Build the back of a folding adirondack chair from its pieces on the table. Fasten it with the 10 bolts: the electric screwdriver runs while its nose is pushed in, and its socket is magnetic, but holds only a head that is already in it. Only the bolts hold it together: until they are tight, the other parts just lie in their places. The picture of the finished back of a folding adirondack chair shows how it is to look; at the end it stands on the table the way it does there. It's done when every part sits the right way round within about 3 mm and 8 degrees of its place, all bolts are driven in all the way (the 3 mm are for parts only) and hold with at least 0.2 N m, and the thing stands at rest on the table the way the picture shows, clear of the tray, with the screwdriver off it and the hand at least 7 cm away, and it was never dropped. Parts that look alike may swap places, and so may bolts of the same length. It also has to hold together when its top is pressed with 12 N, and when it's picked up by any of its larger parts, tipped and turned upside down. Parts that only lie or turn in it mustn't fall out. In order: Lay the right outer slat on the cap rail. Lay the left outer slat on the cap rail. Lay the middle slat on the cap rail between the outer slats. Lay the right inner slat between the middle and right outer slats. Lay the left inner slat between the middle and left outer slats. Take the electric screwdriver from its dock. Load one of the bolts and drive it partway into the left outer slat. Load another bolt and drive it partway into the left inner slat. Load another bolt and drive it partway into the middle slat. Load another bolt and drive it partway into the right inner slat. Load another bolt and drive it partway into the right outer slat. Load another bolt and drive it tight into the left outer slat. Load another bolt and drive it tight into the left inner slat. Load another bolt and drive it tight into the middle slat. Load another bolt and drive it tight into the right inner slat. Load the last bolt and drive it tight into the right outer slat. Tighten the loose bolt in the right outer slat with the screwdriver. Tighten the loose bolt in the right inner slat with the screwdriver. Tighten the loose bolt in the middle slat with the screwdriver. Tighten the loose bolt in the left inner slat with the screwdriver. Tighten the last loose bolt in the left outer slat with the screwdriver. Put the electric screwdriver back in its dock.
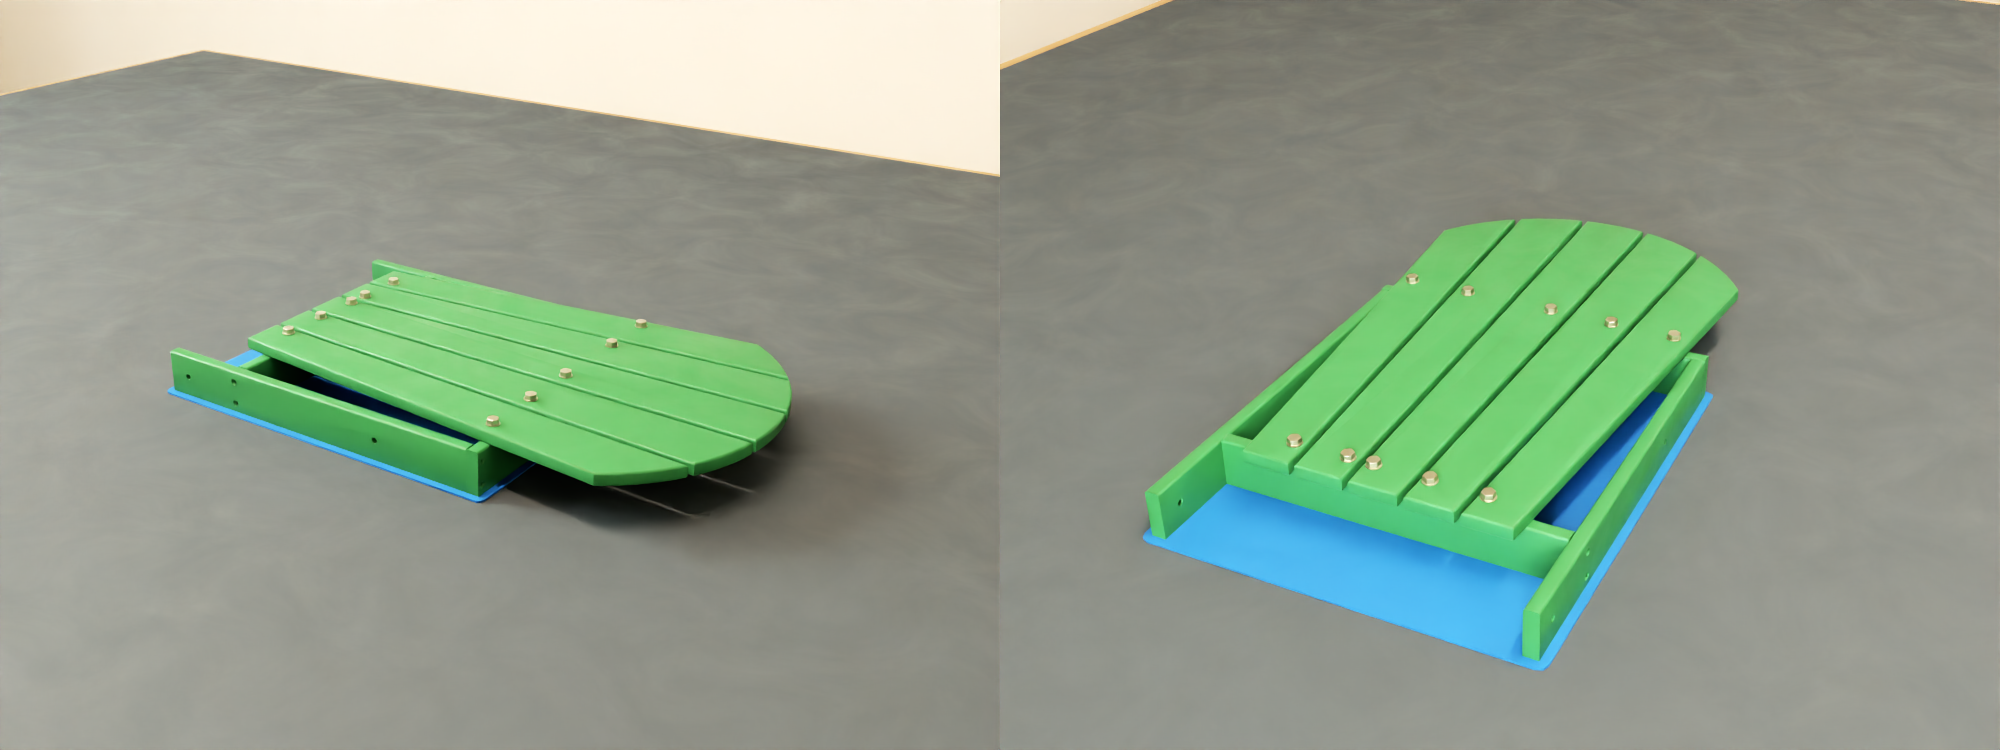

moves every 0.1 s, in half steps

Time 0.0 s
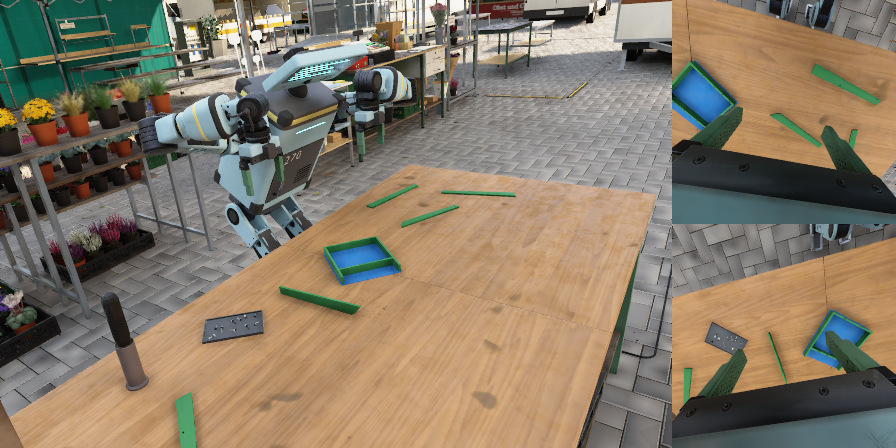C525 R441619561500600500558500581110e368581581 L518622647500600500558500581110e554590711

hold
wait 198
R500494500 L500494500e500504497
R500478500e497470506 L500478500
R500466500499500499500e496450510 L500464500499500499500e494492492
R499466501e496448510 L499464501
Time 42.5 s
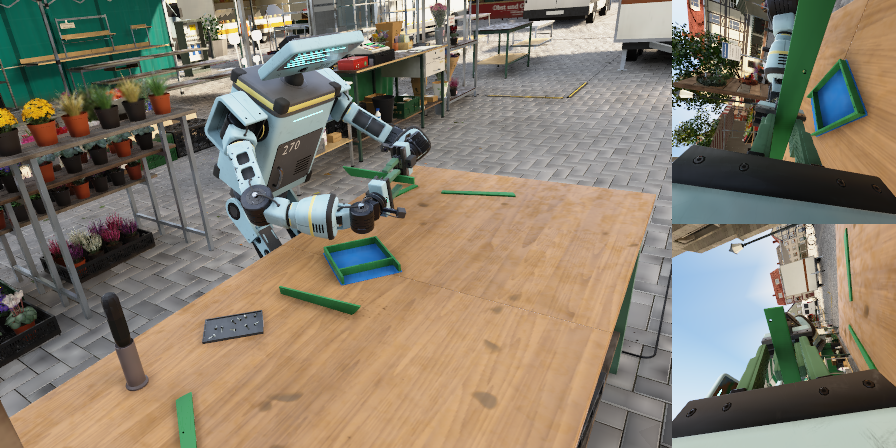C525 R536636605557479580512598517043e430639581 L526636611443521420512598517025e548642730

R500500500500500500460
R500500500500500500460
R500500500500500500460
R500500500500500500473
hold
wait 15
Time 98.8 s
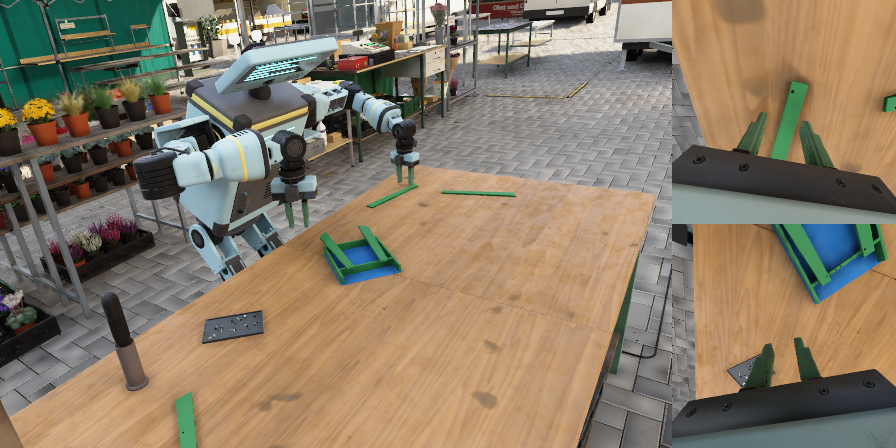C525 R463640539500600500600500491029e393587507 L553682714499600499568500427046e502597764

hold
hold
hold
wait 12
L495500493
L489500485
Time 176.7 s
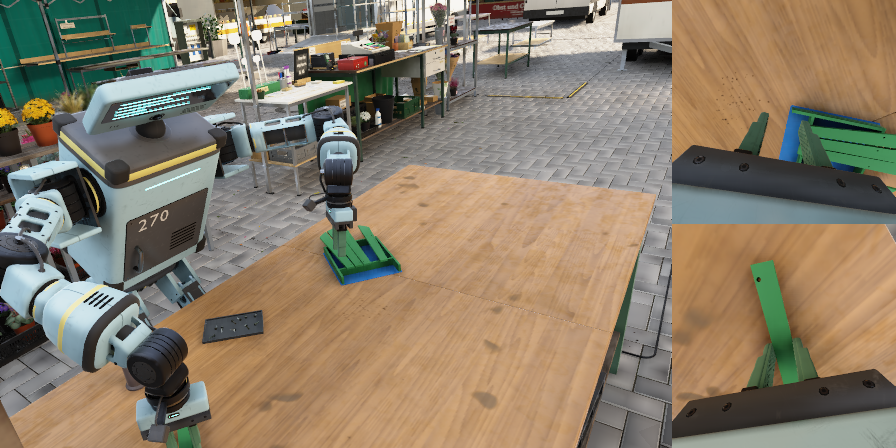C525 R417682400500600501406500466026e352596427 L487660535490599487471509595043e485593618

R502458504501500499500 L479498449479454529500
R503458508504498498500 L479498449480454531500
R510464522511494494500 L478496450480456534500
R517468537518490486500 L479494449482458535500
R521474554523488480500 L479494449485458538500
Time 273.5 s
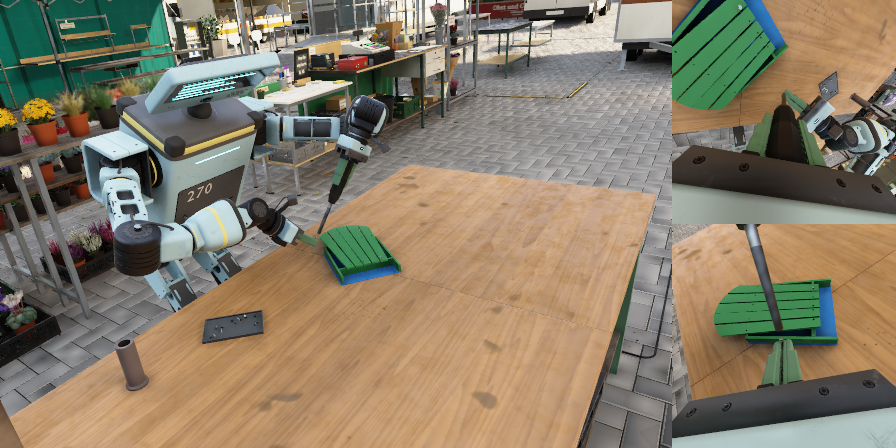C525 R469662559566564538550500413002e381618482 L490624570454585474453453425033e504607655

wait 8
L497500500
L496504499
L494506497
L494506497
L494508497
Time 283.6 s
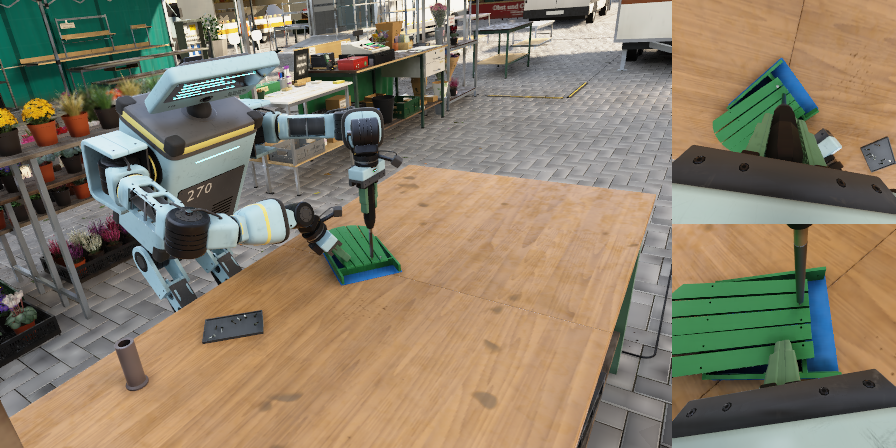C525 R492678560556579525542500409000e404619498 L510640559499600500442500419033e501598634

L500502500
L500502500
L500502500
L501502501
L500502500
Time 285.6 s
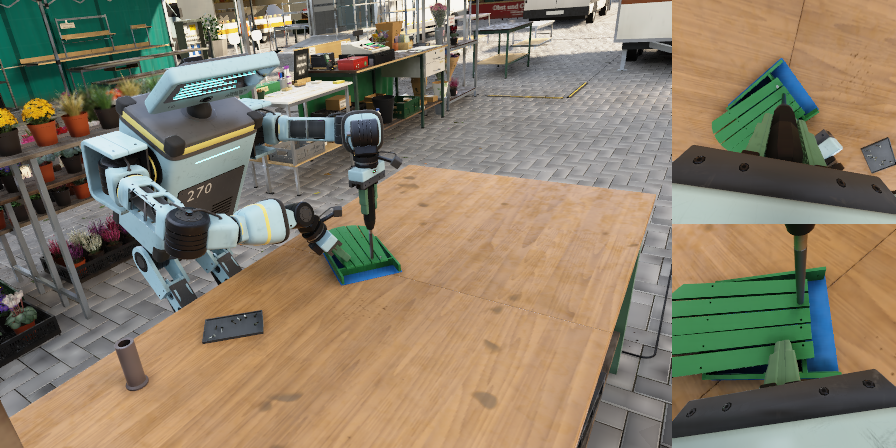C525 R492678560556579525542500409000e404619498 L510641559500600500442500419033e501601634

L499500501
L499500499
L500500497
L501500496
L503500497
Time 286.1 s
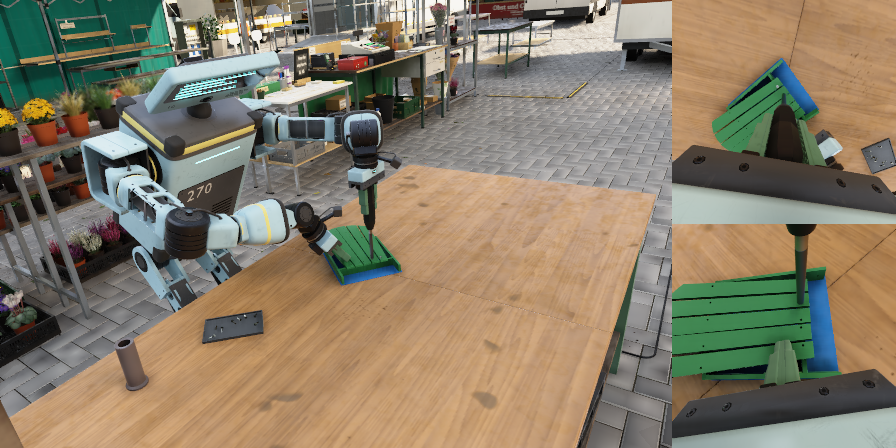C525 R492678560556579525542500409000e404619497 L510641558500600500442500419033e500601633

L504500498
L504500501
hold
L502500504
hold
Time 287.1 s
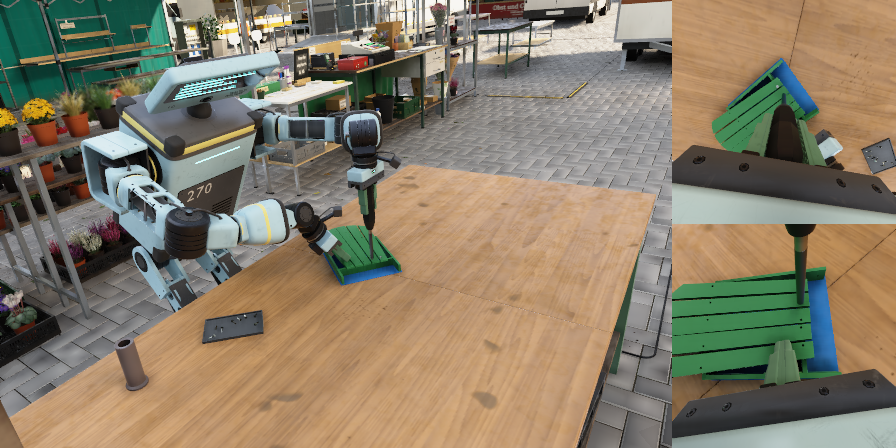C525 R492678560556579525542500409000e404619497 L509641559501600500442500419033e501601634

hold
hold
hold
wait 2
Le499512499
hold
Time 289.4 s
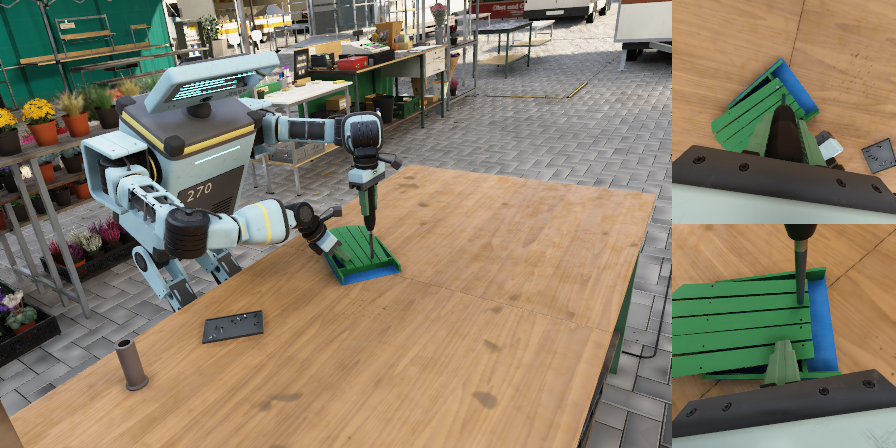C525 R492678560556579525542500409000e404619498 L510642559500600500442500419033e500603634

L503508500
hold
hold
L503508500
hold
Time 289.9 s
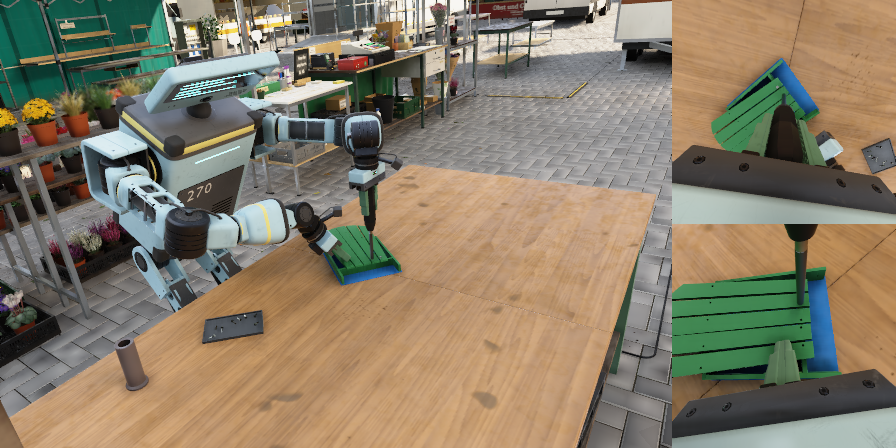C525 R492678560556579525542500409000e404619498 L510642559499600500442500419033e500603633

hold
hold
hold
hold
hold
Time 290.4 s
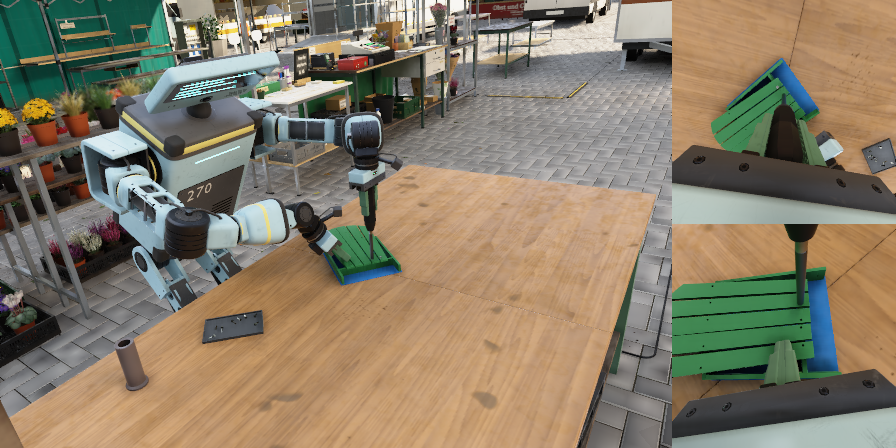C525 R492678560556579525542500409000e404619498 L510642559499600500442500419033e500603633

hold
hold
hold
hold
hold
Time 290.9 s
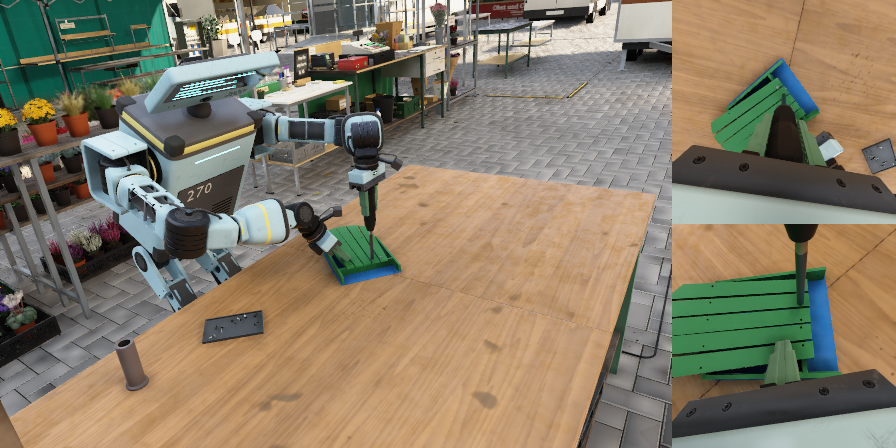C525 R492678560556579525542500409000e404619498 L510642559499600500442500419033e500603633

hold
hold
hold
hold
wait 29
L501504501
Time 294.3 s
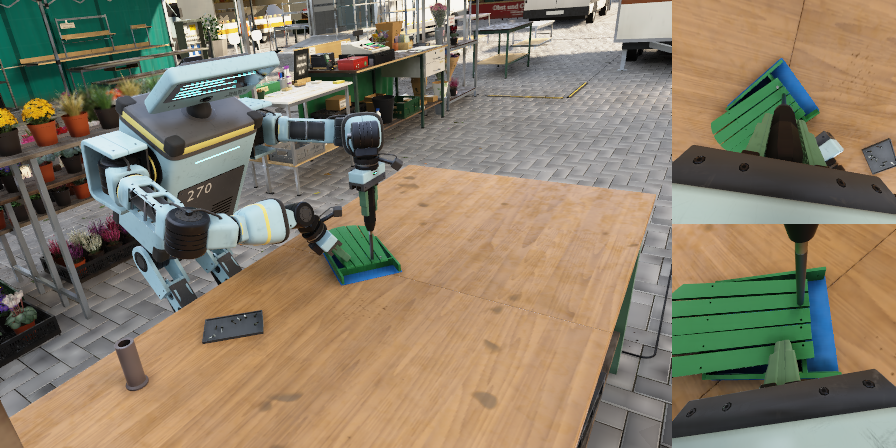C525 R492678560556579525542500409000e404619498 L510642559499600500442500419033e500603633

L501502501
L503496500e502488504
L503490503500500500500
L506482514497500503500
L510472531496500507500
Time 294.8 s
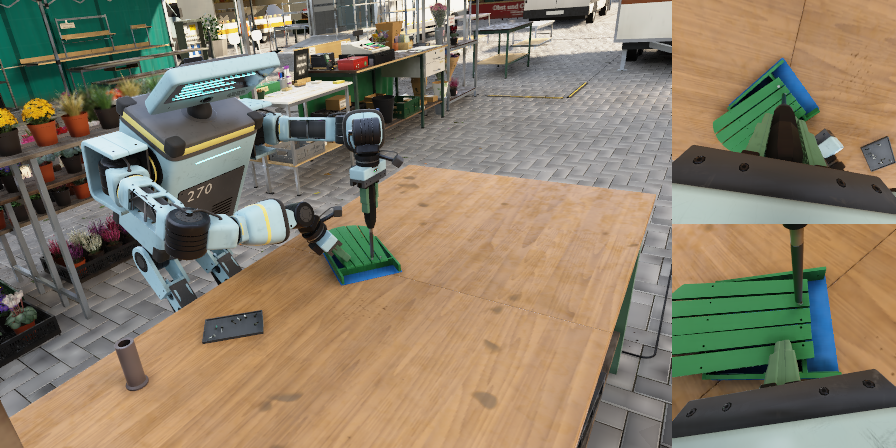C525 R492678560556579525542500409000e404619497 L511640561498600499442498419033e501602635

R500502500 L510470552492500515500
R499496499 L506472568488500522500e514500577
R497486497 L490470567484500529500
R491476495497496500514 L470464554482500532500
R476478481493492502509 L446464527482500535500
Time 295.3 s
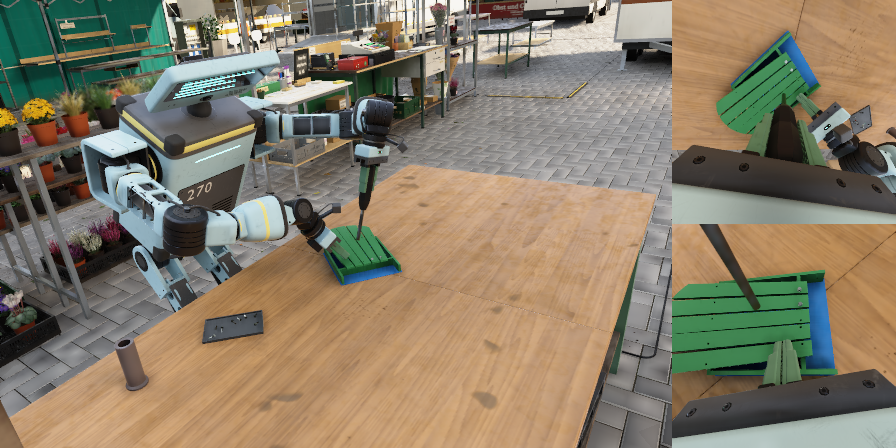C525 R490675560555580525543498410007e403617497 L507632576475596485445473420033e504603654

R463478466487486505500e480462468 L429462501482500535500
R445490450482480508500 L423468478484500529500
R432498438476474508500 L429476468488500522500e500508492
R423500433476470508500 L448482471492502515500
R419502435476468511500 L471490482495500509500
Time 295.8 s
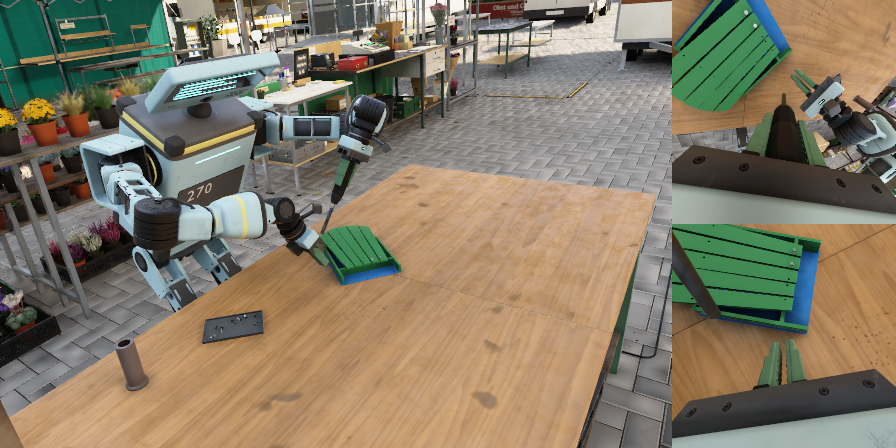C525 R476673546546586521560487421008e393607486 L491625571456587476452455425033e504606655

R419504435478468512500e444462463 L487494491
R420504433478468512500
R422504434479468511500
R423504433481466512500
R422504432481466512500e439474477
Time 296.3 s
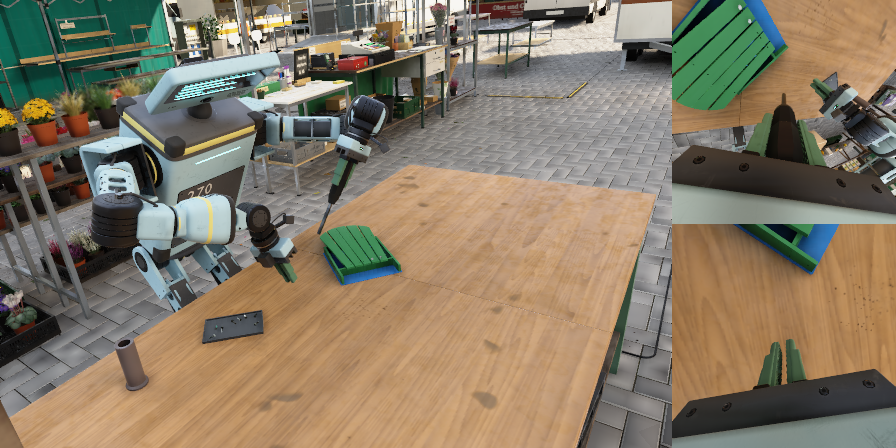C525 R454673528532594515582481446008e377599477 L490625570455585474453453425033e504607655

R422504432482466514500 L500500500
R422504432482466514500
R422504432484466515500
R422504432485466516500e439484490
R422502432487466515500
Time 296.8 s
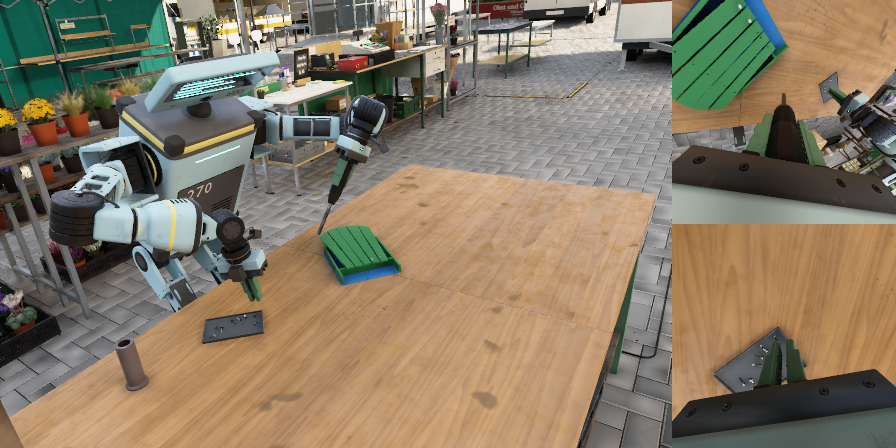C525 R431674508515599506597487482008e359594473 L489624570455585474453453425033e504606655

R422502432488464516500
R422506434490466517500
R436506442491470513500
R447514454492476512500
R463522469495484509500
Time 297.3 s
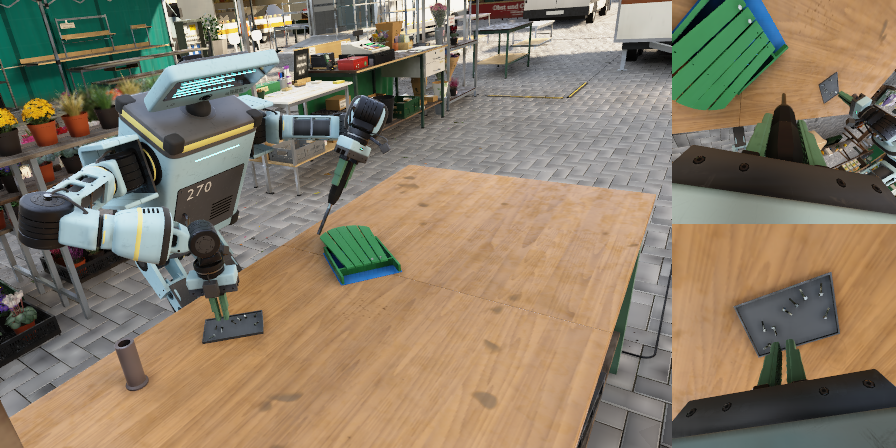C525 R413677493501600500600499509008e344594472 L489625570455585474453453425033e503606655

R481526483497490506500e497502500
R494522495 Le503506497
R499514499e506502500
hold
R504498498
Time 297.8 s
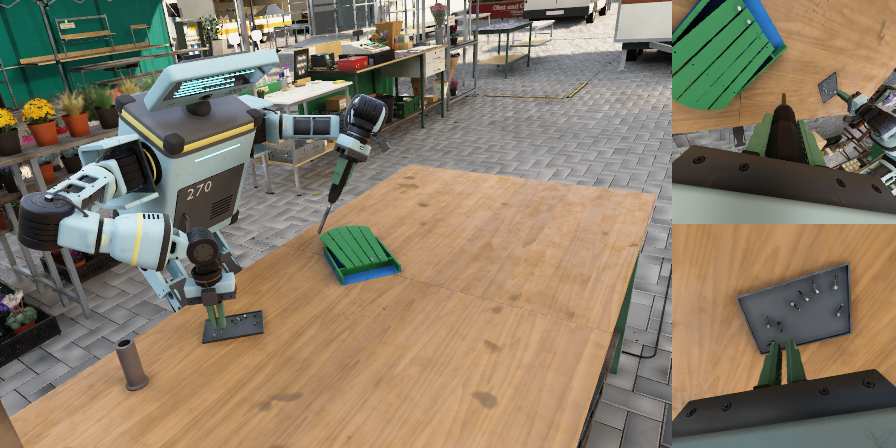C525 R412680491500600500599500512008e344595472 L490624570455585474453453425033e503605655

hold
hold
hold
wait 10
R499500501
R497506506
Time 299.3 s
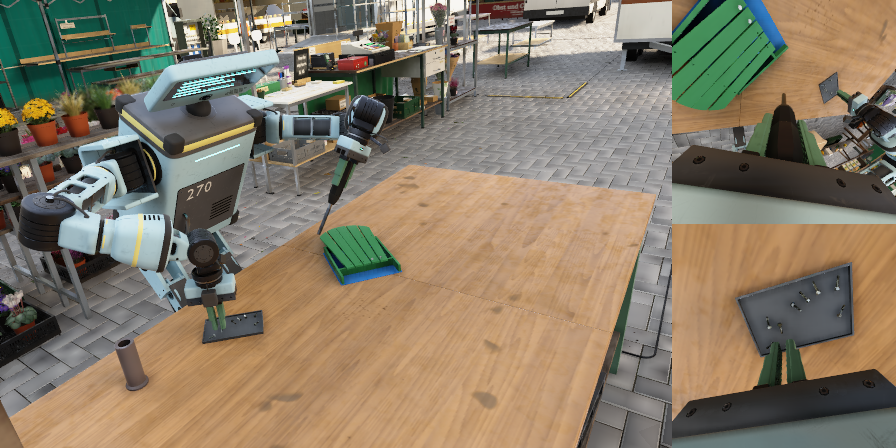C525 R412681491500600500599500512008e344595472 L490625570455585475453453425033e503606655

R498512511500498500500
R498516514
R498518514500498500500
R499518507
R499514501
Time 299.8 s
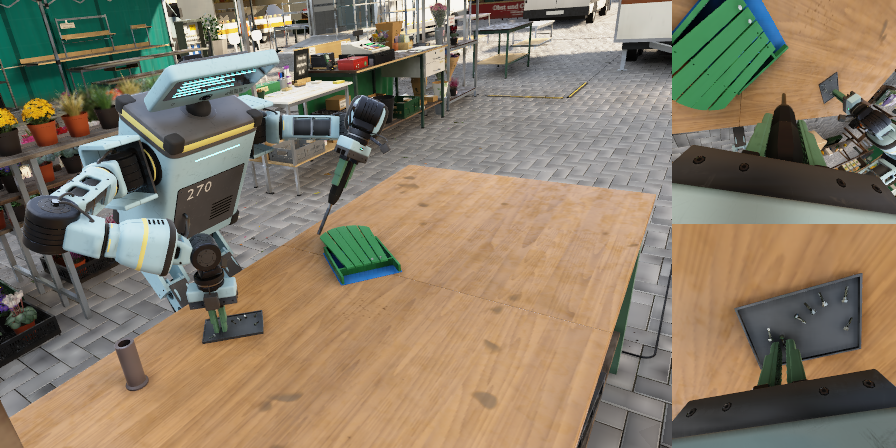C525 R411686494500600500599500514008e346597472 L490625570455585475453453425033e503606655

R500510500
R500506500500500500492
hold
hold
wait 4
R500498500
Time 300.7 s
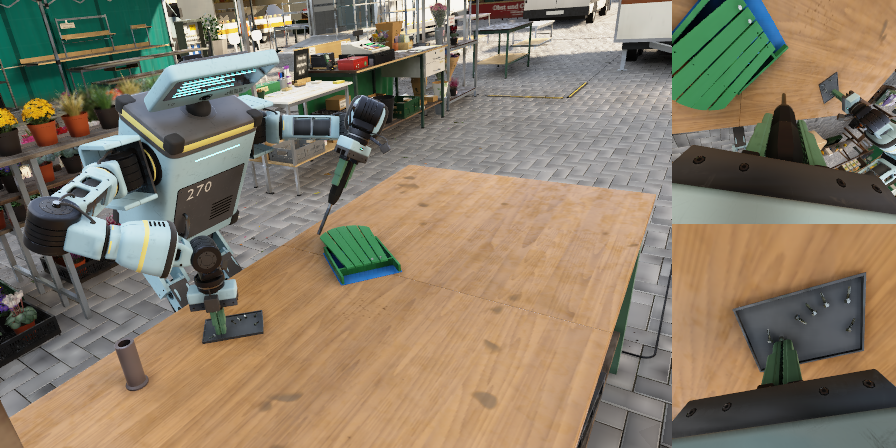C525 R411687494500600500599500514002e346597472 L490625570455585475453453425033e503606655

R500490500
R500480500
R500470500
R500460500
R503454506501502499500
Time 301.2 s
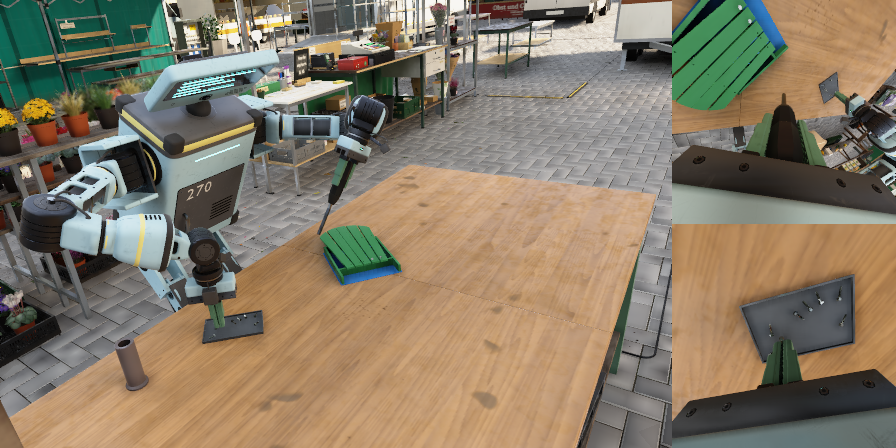C525 R411680494500600500599500514002e344595472 L490625570455585475453453425033e503606655

R513456515503508494500
R524462527505514491500e504484501
R539472543511524485500
R551482557515532481500
R557488568519536479500
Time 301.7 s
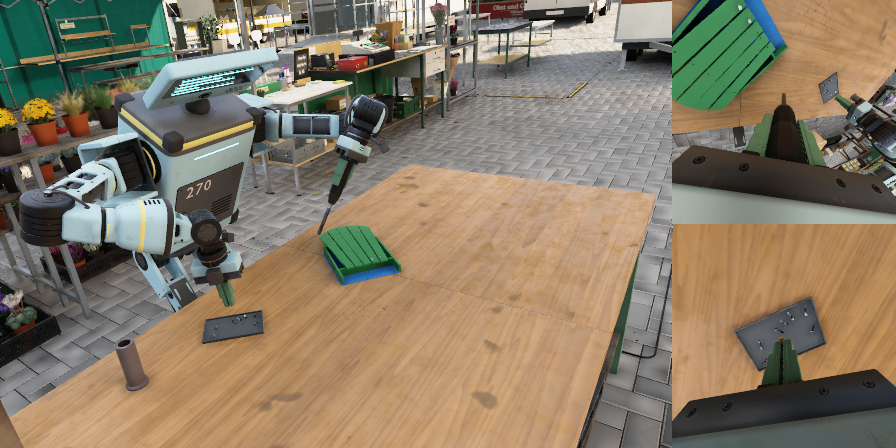C525 R420671503511599506599489496002e345593472 L490625570455585475453453425033e503605655

R561484572520538478500e533504500
R563484571522538479500
R563484571526538480500
R562486572529538480500
R560488574529536480500e540518504
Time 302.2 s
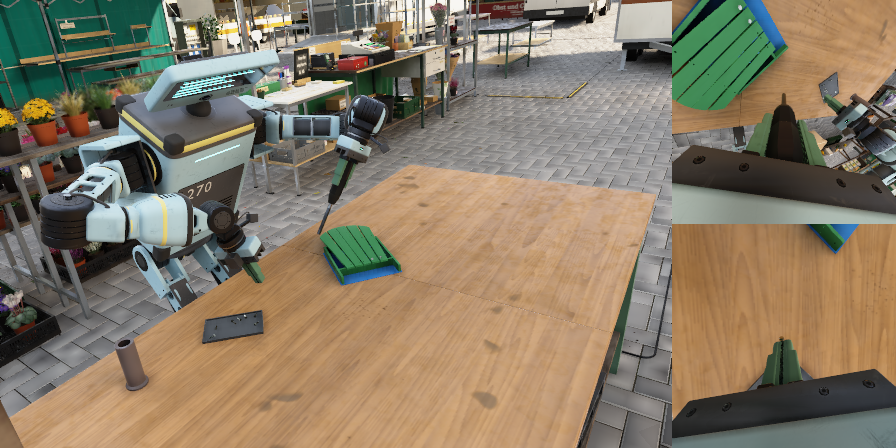C525 R436667523533592519588477457002e355596472 L490625570455586475453453425033e503606655

R563486573530536482500
R562484572533534484500
R562484572535534486500
R560486571535534486500e545544513
R561486569535532486500
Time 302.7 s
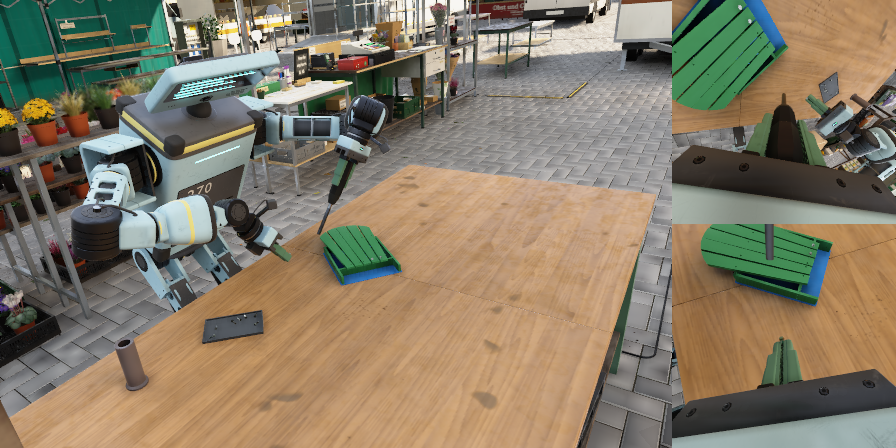C525 R453663543554578531565484426002e368605475 L489625570455586475453453425033e504606655

R558486567535528488500
R554492557531522490500
R549498547524516492500e535546524
R538504532513510495500
R528504520506504497500
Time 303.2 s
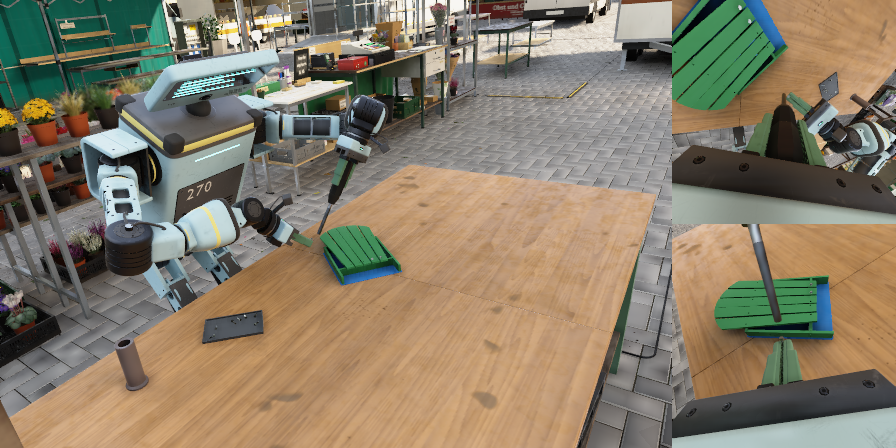C525 R467661557566565538550499413002e378617481 L490625570455586474453453425033e503605655

R516506512
R509504505
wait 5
R500500500
hold
hold
hold
hold
L499500499
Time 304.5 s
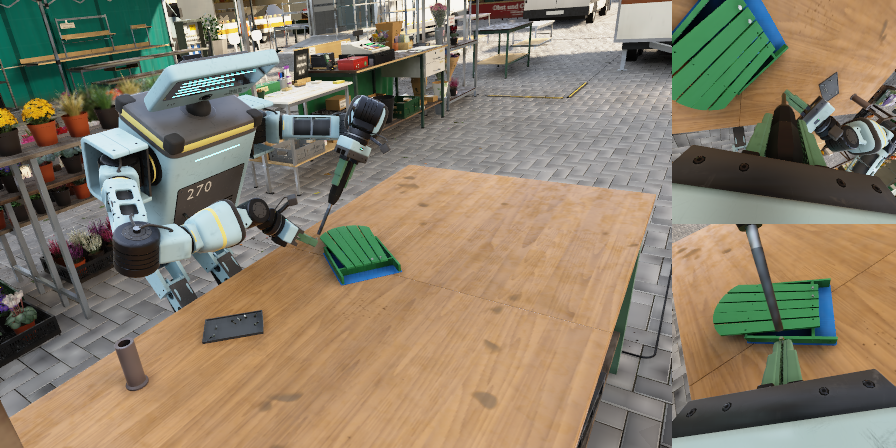C525 R470662559566564538550500413002e380619482 L490625570455585475453453425033e503606655

L496502499
L494506497
R500498500 L494508497
L493508499
L494506497
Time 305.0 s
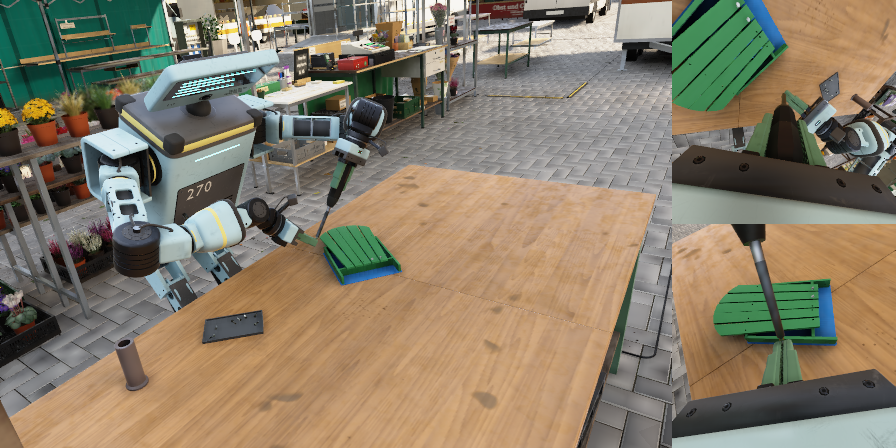C525 R470662559566564538550500413002e380619482 L488627569455585475453453425033e503607655

L494506497
L494508497
L494508497
L497508497
hold
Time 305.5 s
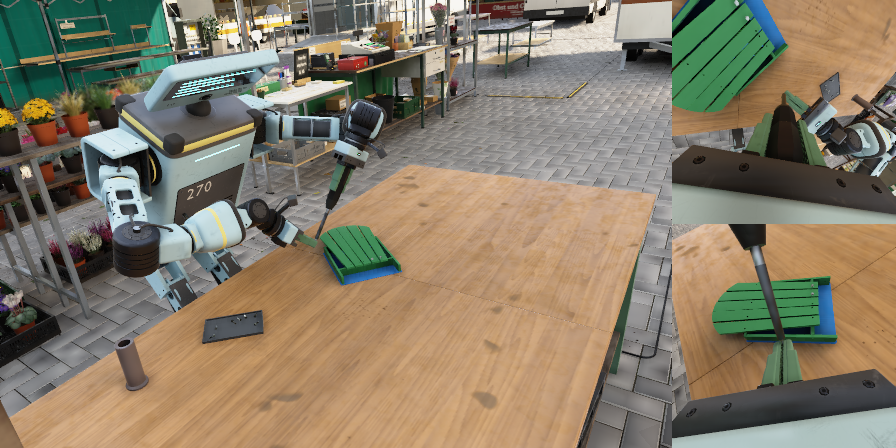C525 R469663558566565538550500413002e380619482 L488628569455586474453453425033e503607655

hold
L496506499
L494506500
L494506500
L494504500
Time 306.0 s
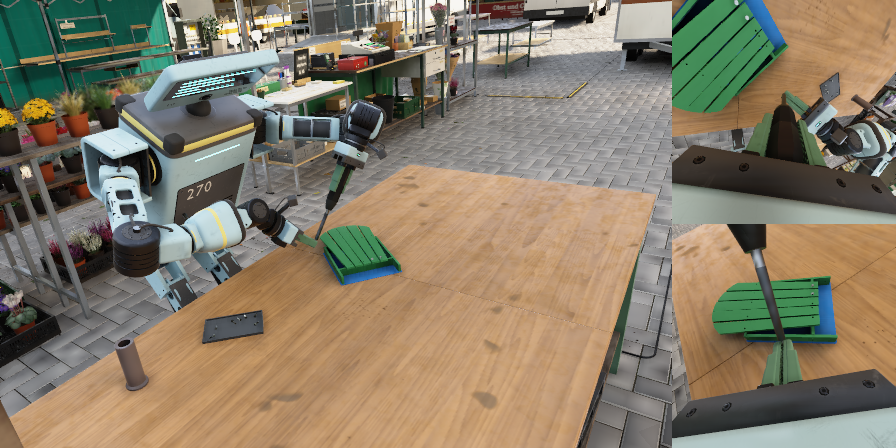C525 R469663559566565538550500413002e380619482 L487629569455585474453453425033e503608655

L494504497
L494506497
L494506497
L496506496
hold
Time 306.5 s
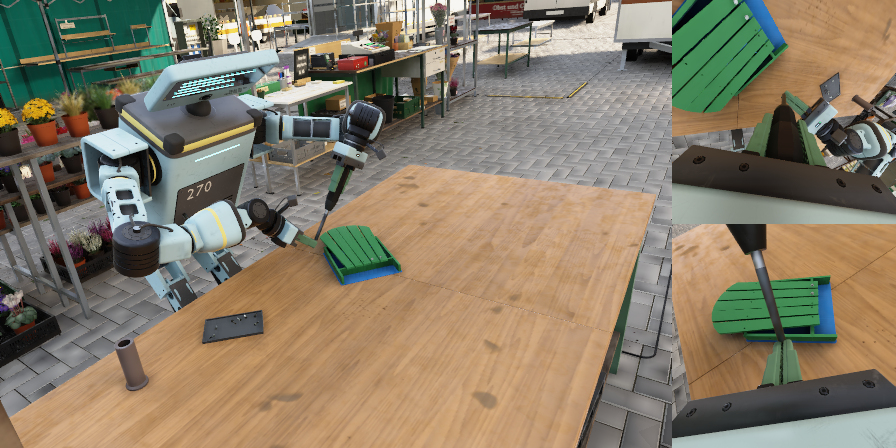C525 R469663558566565537550500413002e380619482 L487629568455586474453453425033e503608655

L497506497
L497508497
L496508499
L497504500
L499498501
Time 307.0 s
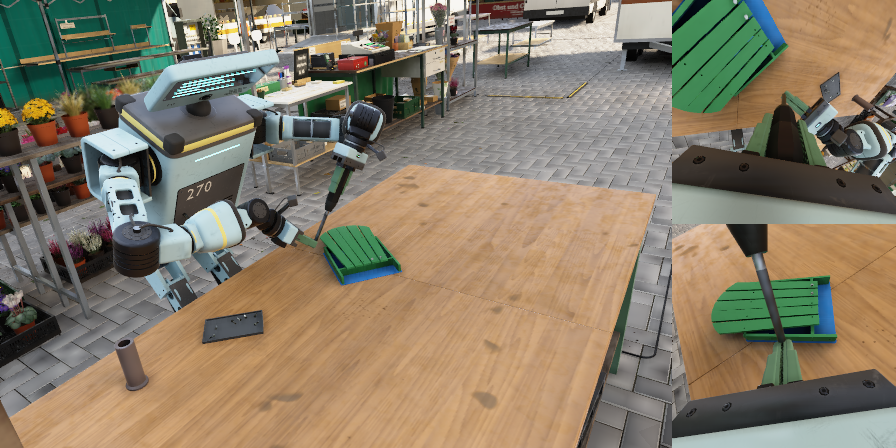C525 R469663558566565537549500413002e380619482 L487629568455586474454453425033e503608655

L500498503
hold
hold
hold
hold
Le496530486
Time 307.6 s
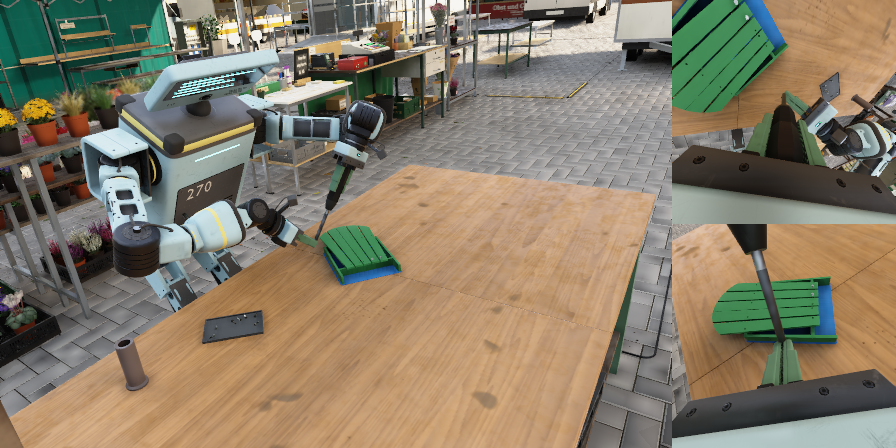C525 R469663559566565538550500413002e380619482 L487629569455585474454453425033e503608655

hold
hold
L499500499
R501494501
hold
hold
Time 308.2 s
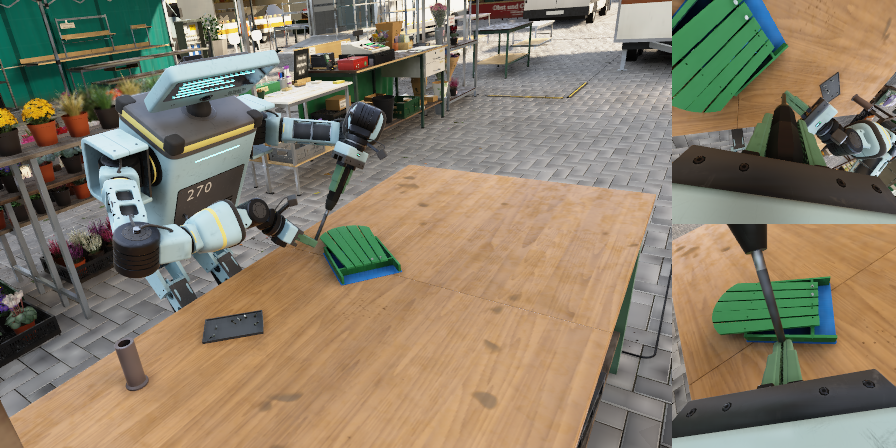C525 R469663558566565538550500413002e380619482 L487629569455585474453453425033e503611653

R503496503501500499520
hold
hold
hold
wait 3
R497498497 L501494501
